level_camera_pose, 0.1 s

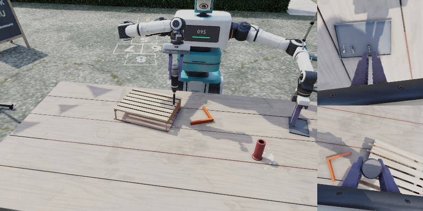R 83 610 1154, -5 94 -35, -99 0 15, 36. L 719 833 1091, 0 100 0, -30 0 -96, 9. Base. Camera 875, 0 56 83, 100 0 0
R521652538495594465401500515036 L680708523500600500470500404009 B500500500

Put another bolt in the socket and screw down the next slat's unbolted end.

R521653539495594465401500515020 L680708523500600500470499404010
